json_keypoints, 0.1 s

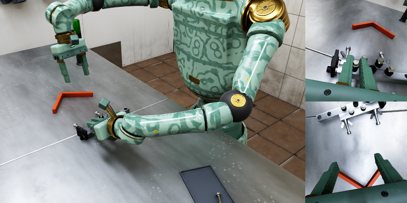R 578 -171 145, -4 24 -97, 98 17 0, 70. L 613 -2 47, 16 -92 -35, -99 -17 1, 13. Base. Camera 951 760 613, -52 -68 -51, -79 61 0
{"right": {"points": [582.8, -199.3, 260.9, 533.4, -178.6, 144.5, 622.2, -162.9, 144.5]}, "left": {"points": [594.2, 108.5, 88.6, 596.7, -5.2, 47.0, 629.6, 0.5, 46.7]}, "base": [0.0, 0.0, 0.000]}

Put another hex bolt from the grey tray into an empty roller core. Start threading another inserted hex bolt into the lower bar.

{"right": {"points": [582.8, -199.2, 261.0, 533.4, -178.5, 144.6, 622.2, -162.8, 144.6]}, "left": {"points": [593.2, 107.8, 88.3, 598.5, -5.3, 46.3, 625.6, -0.7, 46.1]}, "base": [0.0, 0.2, 0.000]}
